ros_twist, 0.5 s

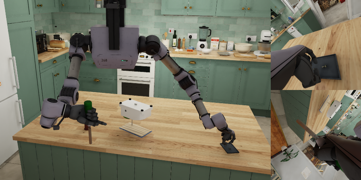R 571 -23 371, 43 90 -13, -87 37 -32, 0, tips 33 78 94, 27 111 121, 5 37 67, -11 32 64, -25 27 66. L 143 728 28, 0 -1 -100, 59 -81 1, 6, tips 16 -32 108, 22 -62 110, 5 -43 74, -11 -40 66, -27 -38 60. Base. Camera 1612 174 901, -94 -3 -33, -4 100 1

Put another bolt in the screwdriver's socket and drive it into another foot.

right_twist: {linear: {x: 0.000, y: 0.000, z: 0.000}, angular: {x: 0.00, y: 0.00, z: 0.00}}
right_gripper: {position: 0.000}
right_thumb: {thumb_x: 0.000, thumb_y: 0.000, thumb_z: 0.000}
right_index: {index_x: 0.000, index_y: 0.000, index_z: 0.000}
right_middle: {middle_x: 0.000, middle_y: 0.000, middle_z: 0.000}
right_ring: {ring_x: 0.000, ring_y: 0.000, ring_z: 0.000}
right_little: {little_x: 0.000, little_y: 0.000, little_z: 0.000}
left_twist: {linear: {x: 0.006, y: 0.005, z: -0.010}, angular: {x: 0.00, y: 0.00, z: 0.00}}
left_gripper: {position: 0.006}
left_thumb: {thumb_x: 0.000, thumb_y: 0.000, thumb_z: 0.000}
left_index: {index_x: 0.000, index_y: 0.000, index_z: 0.000}
left_middle: {middle_x: 0.000, middle_y: 0.000, middle_z: 0.000}
left_ring: {ring_x: 0.000, ring_y: 0.000, ring_z: 0.000}
left_little: {little_x: 0.000, little_y: 0.000, little_z: 0.000}
cmd_vel: {linear: {x: 0.000, y: 0.000}, angular: {z: 0.000}}
